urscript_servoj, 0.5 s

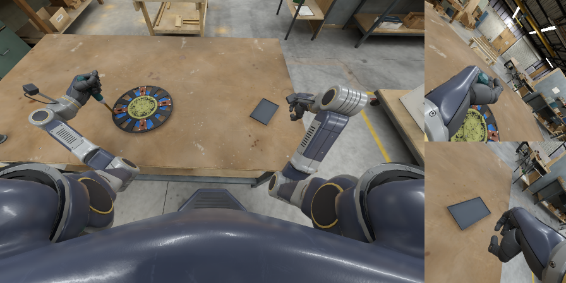R joints 25 22 -1 115 9 -101 -9, 455 -327 872, 0 0 -100, 99 -17 0, 3, tips 17 33 107, 18 61 108, 6 43 74, -10 40 66, -21 39 60. L joints 40 36 17 66 76 -79 8, 570 432 955, 51 -86 -6, -86 -51 -3, 0, tips 35 -65 102, 21 -41 65, 5 -40 66, -10 -34 61, -22 -33 58. Torso joints 510. Base. Head 0 64. Camera 94 -1 1350, 44 0 -90, 0 -100 0
servoj([0.4304, 0.3858, -0.0258, 2.0147, 0.1520, -1.7617, -0.1559]) # right
rq_move(246) # right
set_thumb([0.017, 0.033, 0.107]) # right
set_index([0.018, 0.061, 0.108]) # right
set_middle([0.006, 0.043, 0.074]) # right
set_ring([-0.010, 0.040, 0.066]) # right
set_little([-0.021, 0.039, 0.060]) # right
servoj([0.7056, 0.6271, 0.2927, 1.1514, 1.3285, -1.3759, 0.1340]) # left
rq_move(255) # left
set_thumb([0.035, -0.065, 0.102]) # left
set_index([0.021, -0.041, 0.065]) # left
set_middle([0.005, -0.040, 0.066]) # left
set_ring([-0.010, -0.034, 0.061]) # left
set_little([-0.022, -0.033, 0.058]) # left
set_torso([0.510])
set_base([0.000, 0.000, 0.0000])
set_head([0.0008, 1.1113])

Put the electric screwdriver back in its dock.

servoj([0.4307, 0.3860, -0.0255, 2.0157, 0.1524, -1.7627, -0.1561]) # right
servoj([0.6746, 0.5779, 0.2746, 1.2535, 1.2948, -1.3496, 0.1022]) # left
set_thumb([0.034, -0.067, 0.101]) # left
set_index([0.021, -0.046, 0.056]) # left
set_middle([0.005, -0.046, 0.056]) # left
set_ring([-0.011, -0.044, 0.055]) # left
set_little([-0.023, -0.042, 0.050]) # left
set_base([0.000, 0.000, 0.0001])
set_head([-0.0015, 1.1104])
